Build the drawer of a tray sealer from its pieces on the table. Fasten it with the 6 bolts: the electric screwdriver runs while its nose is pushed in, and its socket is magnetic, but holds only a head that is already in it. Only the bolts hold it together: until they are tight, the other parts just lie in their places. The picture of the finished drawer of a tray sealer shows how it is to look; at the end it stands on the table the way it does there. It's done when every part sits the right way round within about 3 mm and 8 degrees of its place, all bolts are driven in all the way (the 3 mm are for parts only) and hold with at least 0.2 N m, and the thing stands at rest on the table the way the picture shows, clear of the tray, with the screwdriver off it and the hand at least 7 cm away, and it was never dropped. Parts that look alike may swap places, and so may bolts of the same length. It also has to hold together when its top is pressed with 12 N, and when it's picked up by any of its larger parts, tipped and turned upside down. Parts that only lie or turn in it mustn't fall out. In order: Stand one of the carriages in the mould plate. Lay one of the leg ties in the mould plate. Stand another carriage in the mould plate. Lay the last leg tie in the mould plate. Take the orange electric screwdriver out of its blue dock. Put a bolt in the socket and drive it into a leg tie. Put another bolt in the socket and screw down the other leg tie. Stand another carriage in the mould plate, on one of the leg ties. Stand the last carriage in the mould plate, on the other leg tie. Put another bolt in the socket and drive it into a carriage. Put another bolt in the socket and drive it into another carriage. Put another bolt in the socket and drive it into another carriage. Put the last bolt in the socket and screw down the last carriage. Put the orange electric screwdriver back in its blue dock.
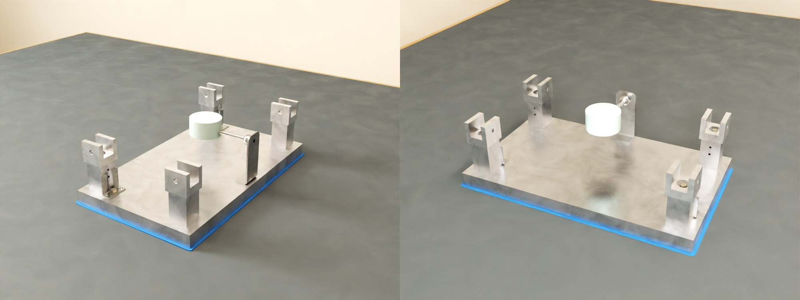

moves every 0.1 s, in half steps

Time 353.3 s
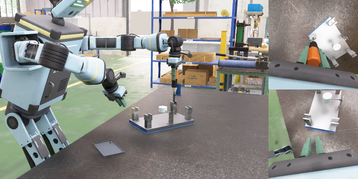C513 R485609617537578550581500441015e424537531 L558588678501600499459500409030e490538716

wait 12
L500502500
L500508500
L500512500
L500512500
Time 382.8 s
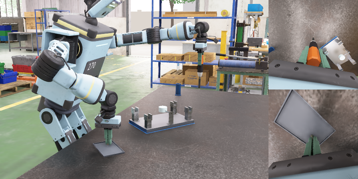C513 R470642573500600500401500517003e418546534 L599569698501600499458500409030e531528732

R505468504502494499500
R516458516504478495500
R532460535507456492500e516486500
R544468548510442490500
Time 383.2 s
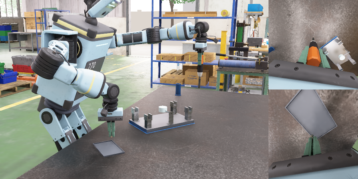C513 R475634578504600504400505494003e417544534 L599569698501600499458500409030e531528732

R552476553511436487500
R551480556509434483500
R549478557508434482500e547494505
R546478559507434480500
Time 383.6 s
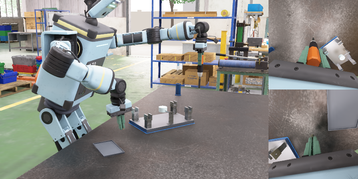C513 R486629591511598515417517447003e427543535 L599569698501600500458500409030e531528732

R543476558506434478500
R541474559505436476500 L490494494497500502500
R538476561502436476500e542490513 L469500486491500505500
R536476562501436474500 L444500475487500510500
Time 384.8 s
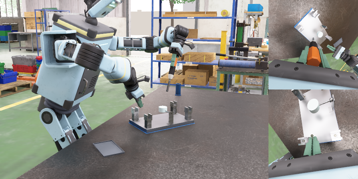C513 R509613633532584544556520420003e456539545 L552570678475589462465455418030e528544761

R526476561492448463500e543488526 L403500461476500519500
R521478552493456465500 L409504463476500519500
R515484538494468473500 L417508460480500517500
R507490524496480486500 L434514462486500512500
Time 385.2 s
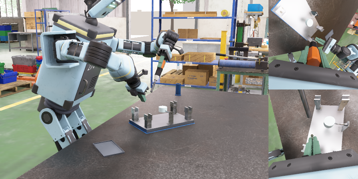C513 R513609644537579550580501440003e463537550 L534572670465579449471439426030e526553766

R503496510499492494500 L460520470492502507500
L482518481
L493508492498500501500
hold
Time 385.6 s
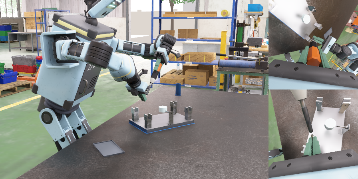C513 R513609644537578550581500441003e464537551 L530575666463577448472437427030e525556765

hold
hold
hold
hold
hold
hold
hold
hold
L500498500498500501500
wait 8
R501498502
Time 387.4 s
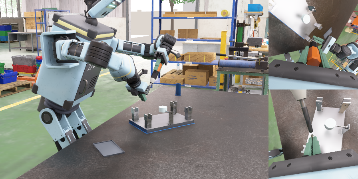C513 R513609644537578550581500441003e464537551 L530575667463577447472437428030e525556765

R504496502
R505494504
R502490503
R502492503
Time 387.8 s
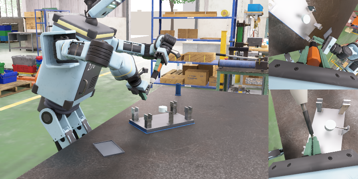C513 R514607645537578550581500441003e465536551 L530575667463577447472437428030e525556765

R501494502
R501496502
R501496502
R503498501
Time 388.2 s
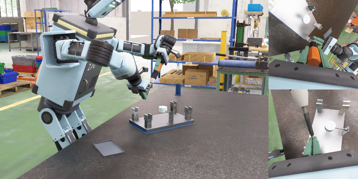C513 R514607646537578550581500441003e465536552 L530575667463577447472437428030e525556765

R503498501
R501498502
R501496502
R502496503e505492504
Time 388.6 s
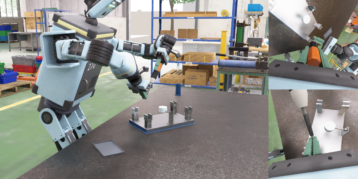C513 R515606646537578550581500441003e465536552 L530575667463577447472437428030e525556765

R502496503 L499500498
hold
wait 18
R503494505
R504490507
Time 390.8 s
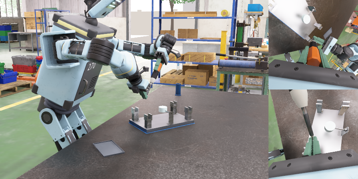C513 R515606646537579550581500441003e466534553 L530575667463577448472437428030e525556765

R504488507502500499500
R505488509
R507488508
R505490504
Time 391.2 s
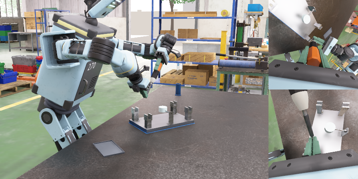C513 R515605647537579549581500441002e467534553 L530574667463577448472437428030e525556765

hold
hold
R499496503
R498500501
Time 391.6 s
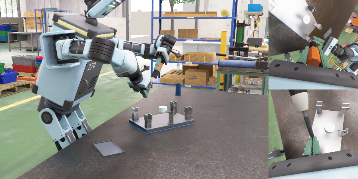C513 R515605646537579550581500441002e467534553 L530574667463577447472437428030e525556765

R498502501
R500502500
R500500500
hold
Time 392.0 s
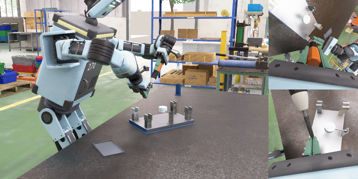C513 R515606646537578550581500441002e466534553 L530575666463577448472437428030e525556765

hold
hold
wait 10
R500500500
hold
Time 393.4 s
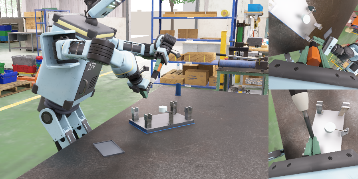C513 R515605646537578550581500441002e466534553 L530575666463577447472437428030e525556765

hold
hold
hold
hold
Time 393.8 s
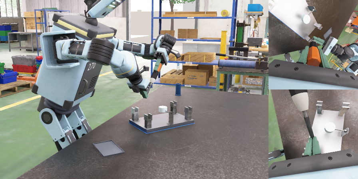C513 R515605646537578550581500441002e466535553 L530575666463577447472437428030e525556765

hold
hold
hold
hold
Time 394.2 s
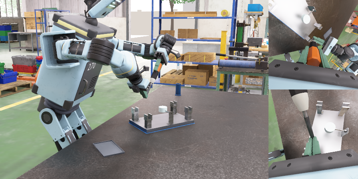C513 R515605646537578550581500441002e466535553 L530575666463577447472437428030e525556765

R500502500500500500514
R500502500500500500513
hold
hold
R498494497
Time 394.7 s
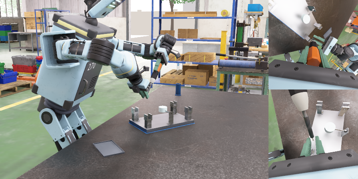C513 R515606646537578550581500441015e466535553 L530575666463577447472437428030e525556765

R495480484498502501500
R502468467489504502500e487456494 L505492504
R522462446471510503500 L513480511501502497500e502482503
R539462429457512509500 L533474509504506491500
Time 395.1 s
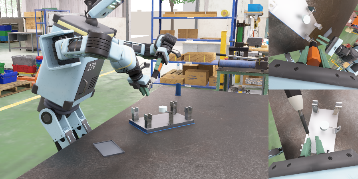C513 R517600639538583541578495438015e464526552 L531574667463577448471437428030e525555765

R541460419451512519500 L560482488511516475500
R528462412454508532500 L580504467519526466500
R510456413460502542500 L590508452524532461500
R494458425471496545500 L591512450525534460500
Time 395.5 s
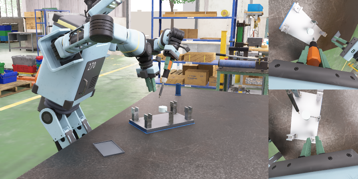C513 R523591621520598508577490437015e467511559 L547573662475590465446456428030e530546749

R486466448483492538500 L593508453526536462500
R488478468490494527500 L592506458526536464500
R494490485 L581506460526534469500
L570510462524530474500
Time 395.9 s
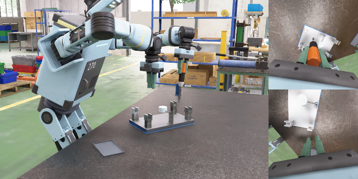C513 R521586613500600500580500440015e468509561 L567575653493599489421487441030e530535723

L550518471518522483500
L528526484510512490500
L513520495506506494500
L504506500
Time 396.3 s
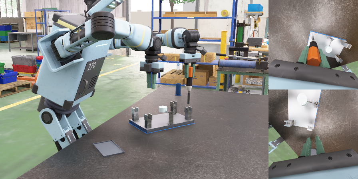C513 R521586613500600500580500440015e468509561 L574580649500600499414500449030e526534709

R500498500
hold
hold
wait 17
L500502500
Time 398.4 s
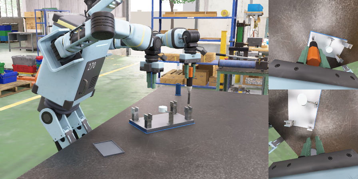C513 R521585613500600500580500440015e468509561 L574580649501600499414500450030e526534709

L500510500
L499518498
L501520497
L502520499
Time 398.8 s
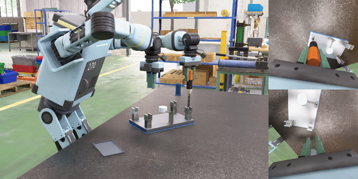C513 R521585613500600500580500440015e468509561 L574584648501600499414500449030e526536709

L500514500
L501510502
L501506502
L500504500
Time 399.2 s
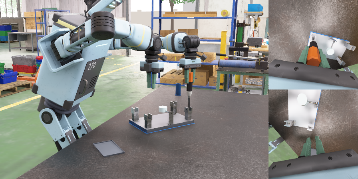C513 R521585613500600500580500440015e468509561 L574586648501600499414500450030e526537709

L499502498
hold
L498500501
hold
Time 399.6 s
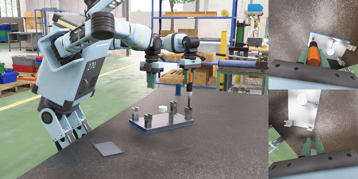C513 R521585613500600500580500440015e468509561 L574587648501600499414500450030e526538709

L501502502
L501504502
hold
L498506501
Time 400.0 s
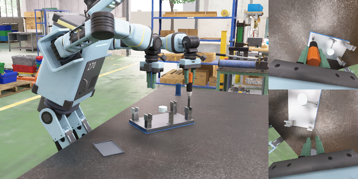C513 R520585613500600500580500440015e468509561 L574587648501600499414500450030e526538710

hold
hold
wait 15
L500502500
L500500500
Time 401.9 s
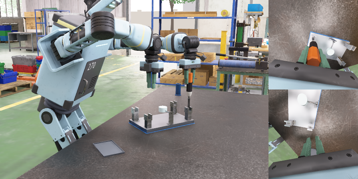C513 R520585613500600500580500440015e468509561 L574587648501600499414500449030e526538710

L499500503
hold
L500500504
hold
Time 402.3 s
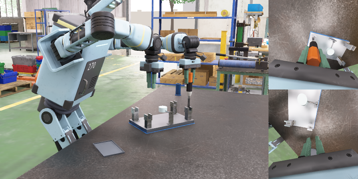C513 R521585613500600500580500440015e468509561 L574587649501600498414500449030e527538711

L499500503
hold
L500500500
L501502497
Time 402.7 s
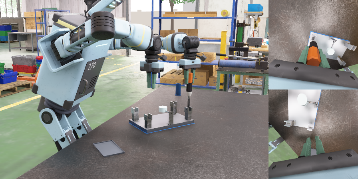C513 R521585613500600500580500440015e468509561 L574587649501600498414500449030e527538711

hold
hold
hold
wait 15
L500500500
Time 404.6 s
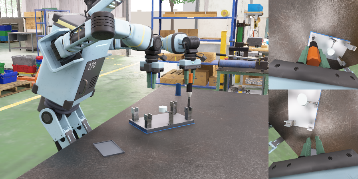C513 R521585613500600500580500440015e468509561 L574588649501600499414500450030e526538710

L500504500
L500510500
L500512500
L500512500
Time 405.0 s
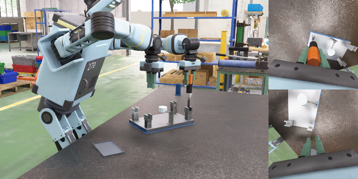C513 R520585613500600500580500440015e468509561 L574589649501600499414500450030e526539710

L500514500
L500512500
L500512500
L500512500
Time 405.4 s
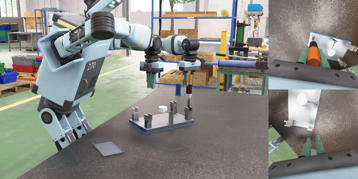C513 R520585613500600500580500440015e468509561 L574590649501600499414500450030e526539710

L500512500
L500514500
hold
hold
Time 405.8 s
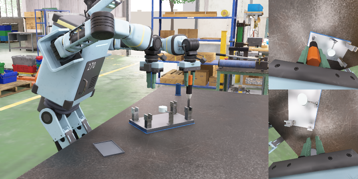C513 R520585613500600500580500440015e468509561 L574590649501600499414500449030e526540710

L503512501
L503514501
hold
L500514500
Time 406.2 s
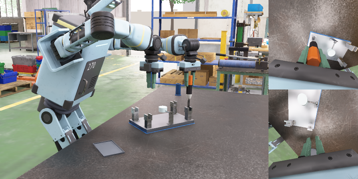C513 R520585613500600500580500440015e468509561 L574591649501600499414500449030e526540710

hold
hold
hold
L500514500
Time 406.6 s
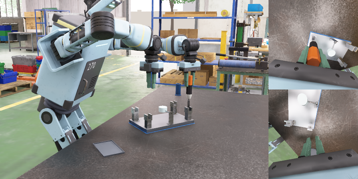C513 R520585613500600500580500440015e468509561 L574591649501600499414500450030e526540710

hold
hold
L503514501
hold
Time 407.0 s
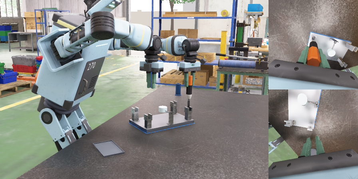C513 R520585613500600500580500440015e468509561 L574591649501600499414500450030e526540710

L500514500
L500514500
hold
hold
